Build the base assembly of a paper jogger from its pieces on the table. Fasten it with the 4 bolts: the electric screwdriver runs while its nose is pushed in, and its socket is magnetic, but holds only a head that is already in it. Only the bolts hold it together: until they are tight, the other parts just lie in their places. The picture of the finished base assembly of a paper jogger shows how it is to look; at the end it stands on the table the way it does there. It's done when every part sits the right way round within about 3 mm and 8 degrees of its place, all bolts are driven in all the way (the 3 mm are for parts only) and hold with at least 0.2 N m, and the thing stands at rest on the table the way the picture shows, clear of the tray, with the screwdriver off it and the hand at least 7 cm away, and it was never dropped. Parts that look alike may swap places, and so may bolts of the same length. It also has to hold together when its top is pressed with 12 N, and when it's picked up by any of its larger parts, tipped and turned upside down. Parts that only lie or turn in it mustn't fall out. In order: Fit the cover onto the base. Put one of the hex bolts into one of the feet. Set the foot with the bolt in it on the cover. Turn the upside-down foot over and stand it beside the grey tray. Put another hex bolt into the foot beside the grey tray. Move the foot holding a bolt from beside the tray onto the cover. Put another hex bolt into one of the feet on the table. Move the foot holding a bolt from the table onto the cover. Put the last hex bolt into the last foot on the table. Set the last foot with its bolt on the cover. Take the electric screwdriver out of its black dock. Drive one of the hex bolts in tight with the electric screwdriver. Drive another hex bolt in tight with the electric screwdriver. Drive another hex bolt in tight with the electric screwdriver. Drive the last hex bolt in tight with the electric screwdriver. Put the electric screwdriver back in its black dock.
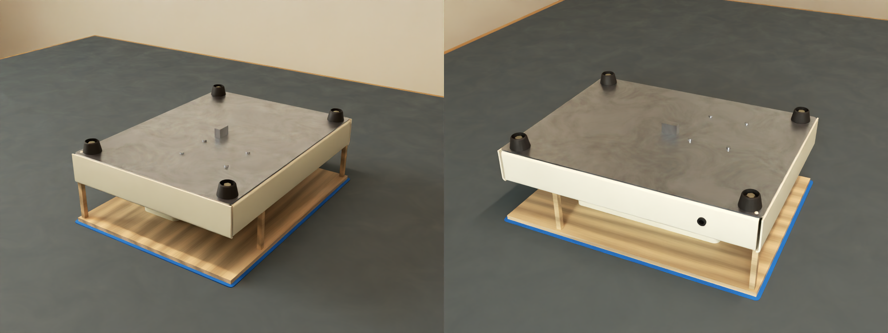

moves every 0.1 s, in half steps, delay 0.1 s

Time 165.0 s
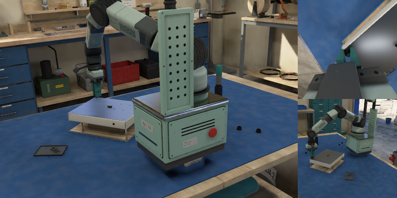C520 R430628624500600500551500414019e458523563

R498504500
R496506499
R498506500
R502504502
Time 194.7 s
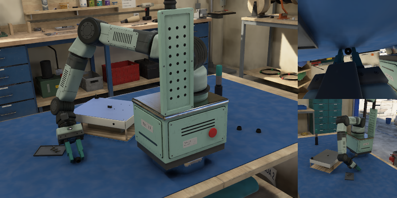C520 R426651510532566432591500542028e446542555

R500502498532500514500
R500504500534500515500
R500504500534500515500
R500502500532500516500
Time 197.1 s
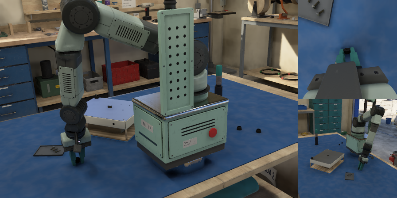C520 R426653509489597524591500542021e450518479

R500500500500500500494
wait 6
R500500498496500499500
R500498498487500494500
R502494498479500491500
R502492500472500488500
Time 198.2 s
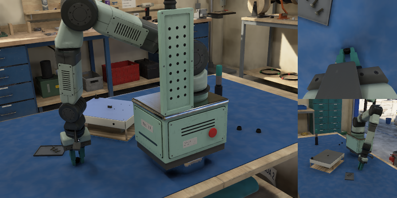C520 R426652509492598518591500542021e448517484

R502494500468500486500
R500494498466500485500
R500496498466500485500
R500498500466500485500
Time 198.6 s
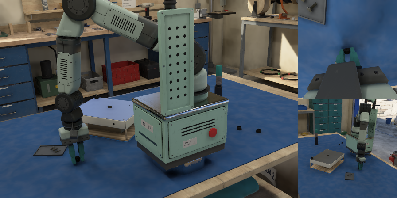C520 R427651509502600495591500542021e446513508

R502498500466500485500
R500496500468500484500
R498496500468500486500
R500498500466500487500
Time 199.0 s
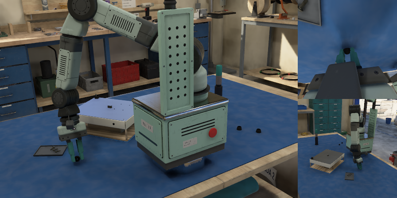C520 R427650509514595471591500542021e445517529

R500498500466500485500
R500498502466500485500
R500498502466502485500
R500500502468502484500
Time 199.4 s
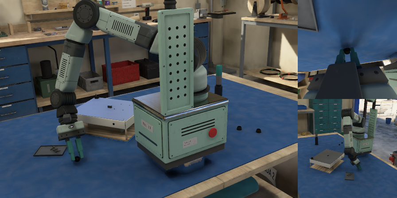C520 R427650509524583449591500542021e446526545

R500500502468500484500
R498502502466500487500
R498502502468500486500
R498502502472500488500
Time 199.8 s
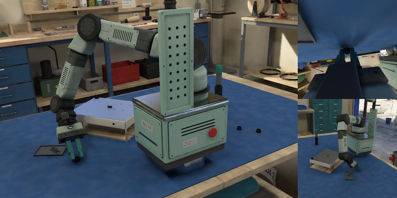C520 R426650509532565431591500542021e447539554

R498502502479500491500
R500502500483500492514
R500502500489500495512
hold
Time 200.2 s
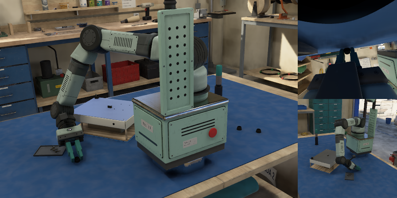C520 R426650510536551422591500542025e447550558

hold
hold
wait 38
R500488498
R498464498
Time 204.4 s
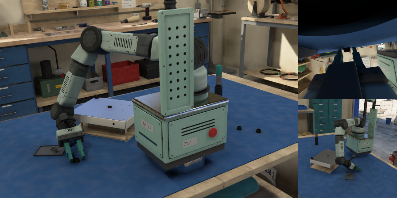C520 R426650510536550422591500542033e447551559

R486450512504502501500
R465456539513506504500
R445470566519508507484
R433488582519508507500
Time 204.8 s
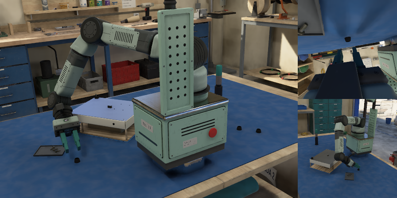C520 R421641515533556424592500539033e448543559

R429500588519506507500
R430508590521508507500
R433512584519508507500
R434512578517508508500
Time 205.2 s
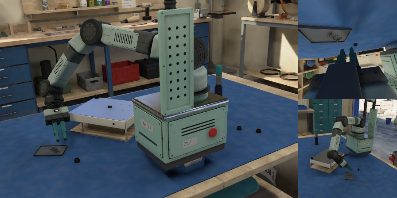C520 R406641534525568432594500534017e448544558

R442510564517506506500
R456510548513504504500
R472508532508502503500
R486504516504502501500
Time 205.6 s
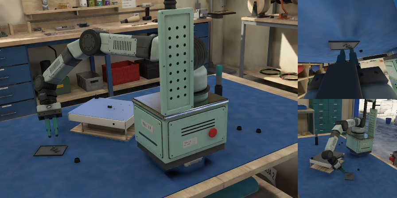C520 R395643546520576438595500531017e446553558

hold
hold
hold
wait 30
R502504498
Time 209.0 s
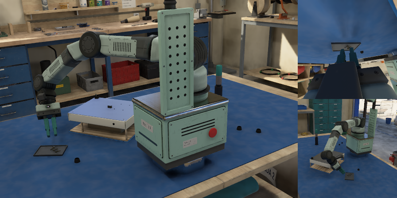C520 R394643547519577439595500530017e446555557

R503508495
R503508494
R503506492
R503504492500498500500
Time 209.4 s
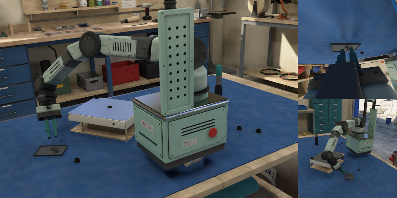C520 R394645546519577439595500530017e446555557

R503502492
R501502492
R501504490
R501504490
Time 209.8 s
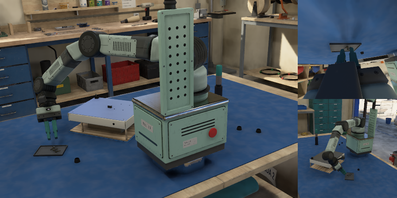C520 R395645545520577439595500531017e446554557

R503504490
R503502490
R503502490
R503502490
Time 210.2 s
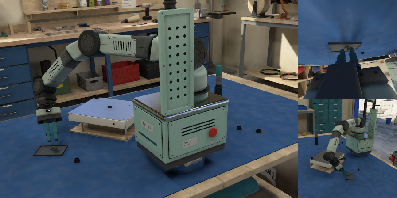C520 R395646542520577439595500531017e445553556

R503504490500498500500
R503504492
R503504492
R503504492
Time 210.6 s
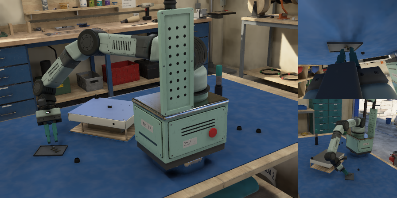C520 R396647540520577439595500532017e445552555

R503506492
R505506489
R505506489
R503508492
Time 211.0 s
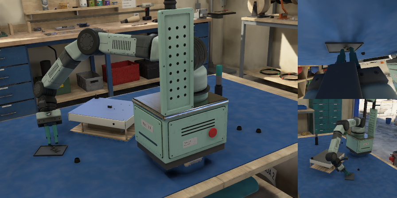C520 R397648538520577439595500532017e445552555

R501510496
R502512498
R500510500
R500510500
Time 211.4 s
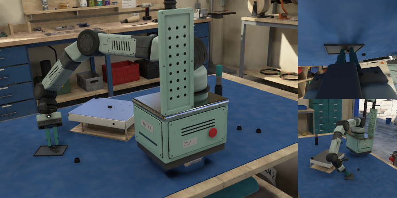C520 R397650537520577439595500532017e445552555

R500510500
R500500500
hold
hold
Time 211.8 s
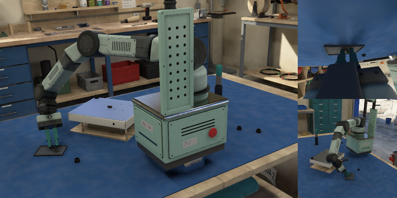C520 R397651537520577439595500532017e445553555

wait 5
R500500500500500500484
hold
hold
hold
hold
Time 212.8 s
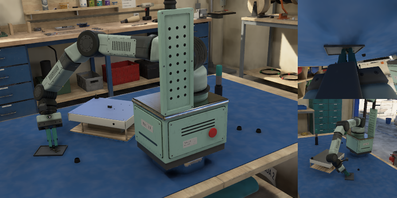C520 R397651537520577439595500532008e445553555

hold
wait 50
R500492498
R497476496500506500500
R492468489500516500500
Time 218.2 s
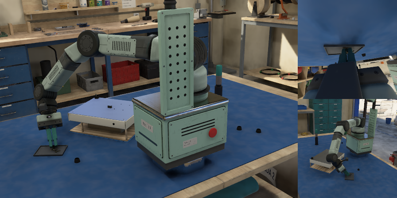C520 R397651537520577439595500532008e445553555

R487474478500526500500
R483488468500534500500
R481502468500536500500
R482512474500532500500
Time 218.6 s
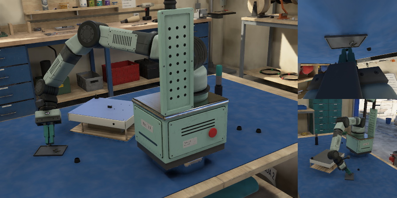C520 R394645533509577437599500515008e446544555

R488518486500526500500
R493520493500518500500
R498520498
R498516498500502502514
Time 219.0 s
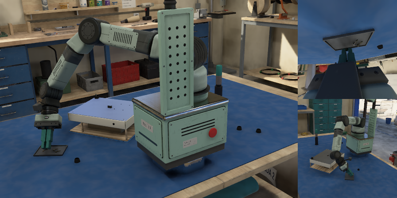C520 R392649529497577436600500495008e447543556

R498508500500500502509
R500502500
hold
hold
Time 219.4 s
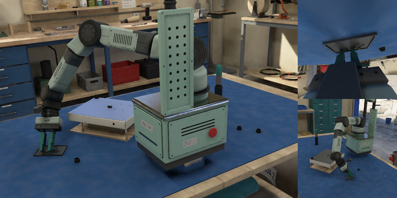C520 R391651529496577436600501494022e447544557

hold
R500500500500500500505
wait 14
R500498500
R500486500502496500500
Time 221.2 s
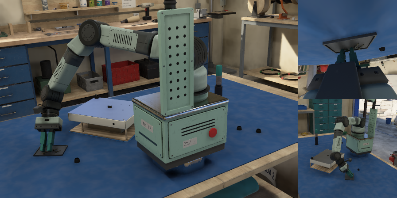C520 R391651529496577436600501494017e447544557

R500476500504490499500
R502480502508480499500
R505490503510470501497
R505496503512464500507
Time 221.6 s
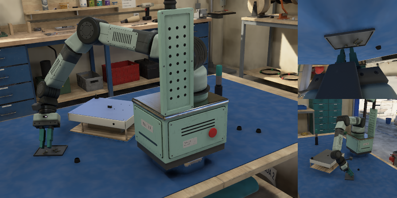C520 R392647529501579438600500502017e446542554

R505498503512464500500
R504498501512464502500
R502498502513464504500
R502498500513464504500
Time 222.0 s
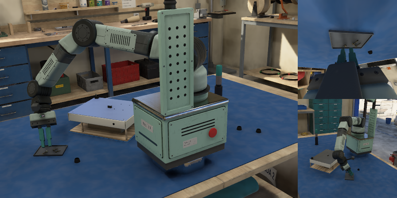C520 R393646530516585449595500531014e443542548

R502498502513464504500
R500500502511464507500
R498498500511464507500
R498498502511464507500
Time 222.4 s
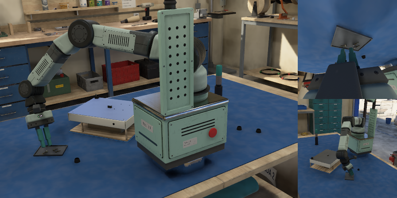C520 R393646530524589461585500553014e440542542

R498498502511464509500
R500502502509464509500
R500502500509464509500
R498500502507464509500
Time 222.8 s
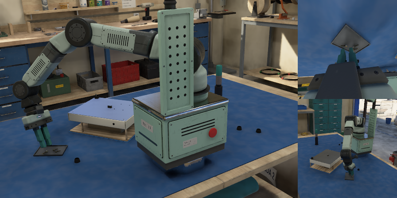C520 R393646530527593475568500573014e439540537

R496498501508464511500
R496498501508464511500
R496500499506464511500
R496500501506464511500
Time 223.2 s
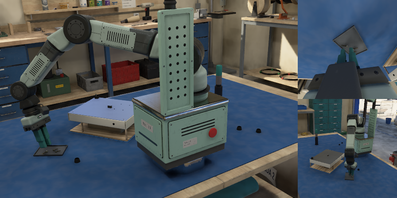C520 R392646530525596488543500590014e439536533

R498500500506464511500
R498500498504466512500
R496498499502464514500
R496498499502464514500
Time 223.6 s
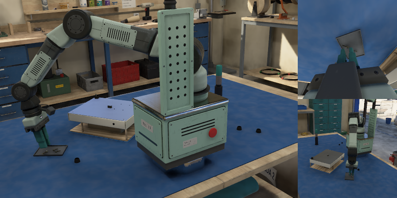C520 R391646530519598496521500598014e439532530

R494498497502466512500
R493500495500466512500
R494500497500464512500
R494500499498464512500
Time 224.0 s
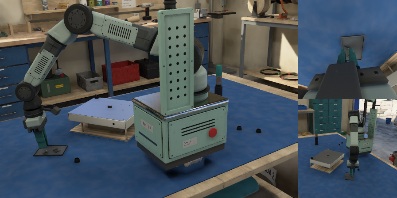C520 R390646530508600501491500600014e441528530

R494498497498464512500
R495500497498464512500
R495500495496466513500
R495500495493466511500
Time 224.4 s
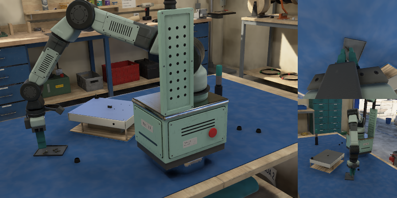C520 R389646529499600500465500594014e442526533

R497498496493464511500
R497500494493466511500
R495500495495470511500
R495500497495476507500
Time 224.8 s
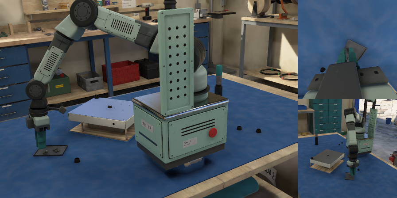C520 R388646528491599494442500581014e445525539

R498498498497482505500
R500498500498490502500
hold
hold
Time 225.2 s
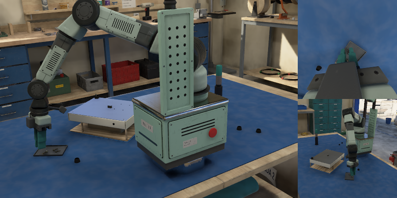C520 R388645527489599491433500574014e446525542

hold
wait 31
R500500500495500505500
R500502500489498512500
R500504500486498516500
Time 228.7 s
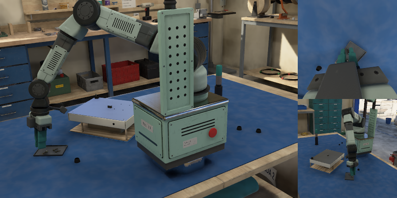C520 R388645528487598489433500575014e446525544

R502504502484498518500
R502504502482498519500
R504504501482498519500
R505506503482498519500
